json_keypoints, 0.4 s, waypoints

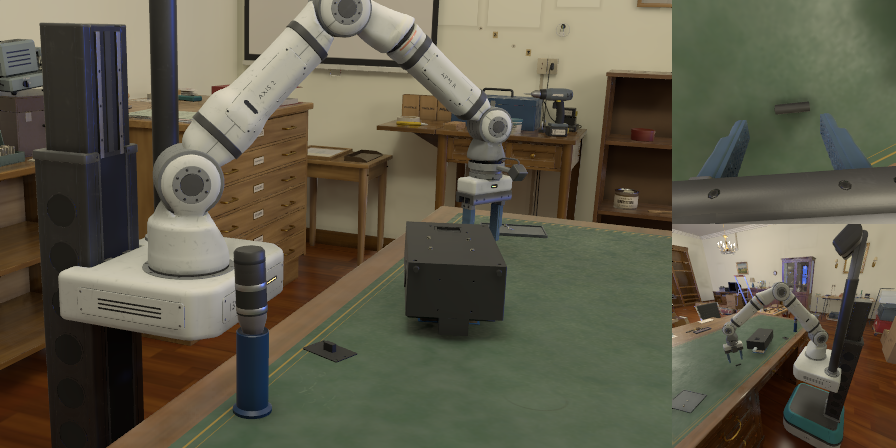R 524 344 58, 0 0 -100, -53 -85 0, 65. Base. Camera 793 -1250 461, -33 91 -24, 94 35 3
{"arm": {"points": [523.7, 344.4, 177.7, 546.1, 380.2, 57.6, 501.0, 307.8, 57.9]}, "base": [0.0, 0.0, 0.000]}

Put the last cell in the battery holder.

{"arm": {"points": [523.5, 344.2, 164.1, 545.7, 380.0, 43.9, 501.0, 307.5, 44.3]}}
